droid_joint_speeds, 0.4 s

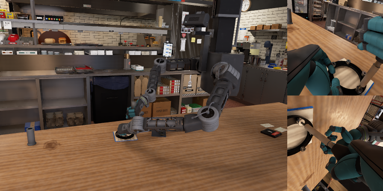R joints 89 4 -117 84 6 -35 5, 626 154 157, 97 3 -25, -12 93 -35, 0, tips 36 64 102, 20 36 71, 5 38 70, -9 34 66. L joints 37 46 -48 75 106 -43 -5, 601 208 56, -17 -69 -71, -97 25 0, 5, tips 18 -32 107, 18 -62 108, 6 -43 74, -10 -41 66. Torso joints 325. Base. Camera 564 1396 623, -5 -96 -27, -100 4 3

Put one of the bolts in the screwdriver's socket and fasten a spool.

[-0.03, -0.01, 0.00, -0.02, -0.02, 0.00, 0.00, 1.00, 0.000, 0.000, 0.000, -0.002, 0.003, -0.002, 0.003, -0.002, 0.000, 0.000, 0.000, 0.000, 0.00, 0.00, 0.00, 0.00, 0.00, 0.00, 0.00, 0.95, 0.000, 0.000, 0.000, 0.000, 0.000, 0.000, 0.000, 0.000, 0.000, 0.000, 0.000, 0.000, 0.000, 0.000, 0.000, 0.000]
